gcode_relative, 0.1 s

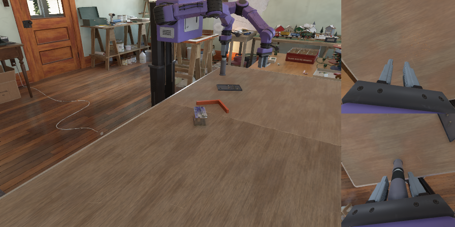R 304 181 162, 0 0 -100, 2 -100 0, 52. L 560 241 92, 0 0 -100, -48 -87 0, 29. Base. Camera 920 -1443 524, -50 74 -45, 83 55 0

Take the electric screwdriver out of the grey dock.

T1 G91 G1 X-0.5 Y0.3 Z-1.5
